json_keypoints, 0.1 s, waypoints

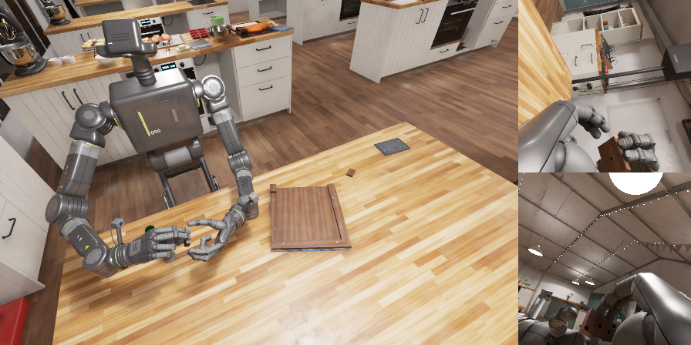R 569 -53 262, 12 91 -41, 33 35 88, 24, tips 15 28 124, 23 67 125, 6 67 125, -10 43 56, -22 42 51. L 572 -33 253, -13 -90 42, -93 25 26, 64, tips 15 -7 124, 24 -86 126, 6 -86 125, -10 -41 66, -22 -39 60. Base. Camera 1009 15 850, -67 26 -69, 42 90 -7
{"right": {"points": [554.6, -161.9, 311.3, 561.6, -61.1, 243.0, 576.0, -45.5, 281.7], "thumb": [15.1, 28.2, 123.8], "index": [23.1, 67.4, 124.8], "middle": [6.2, 67.4, 124.6], "ring": [-9.7, 43.1, 55.8], "little": [-21.9, 41.5, 51.1]}, "left": {"points": [586.9, 74.9, 202.7, 532.6, -22.3, 264.1, 610.7, -43.4, 242.7], "thumb": [15.0, -7.4, 124.4], "index": [23.8, -85.9, 125.5], "middle": [6.2, -86.3, 125.3], "ring": [-9.6, -40.5, 65.8], "little": [-21.7, -39.2, 59.8]}, "base": [0.0, 0.0, 0.000]}

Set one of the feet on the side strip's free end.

{"right": {"points": [554.6, -161.4, 311.4, 563.8, -58.2, 249.0, 573.7, -47.5, 275.6], "thumb": [16.8, 41.6, 119.5], "index": [22.8, 60.8, 123.1], "middle": [6.0, 60.7, 122.5], "ring": [-9.8, 43.4, 55.6], "little": [-21.6, 41.5, 51.1]}, "left": {"points": [586.2, 70.3, 205.3, 532.1, -26.9, 266.6, 610.1, -47.9, 245.1], "thumb": [15.0, -9.3, 124.4], "index": [23.8, -84.4, 125.5], "middle": [6.2, -84.8, 125.2], "ring": [-9.7, -40.6, 66.7], "little": [-21.4, -38.5, 59.5]}, "base": [0.1, -0.7, 0.000]}
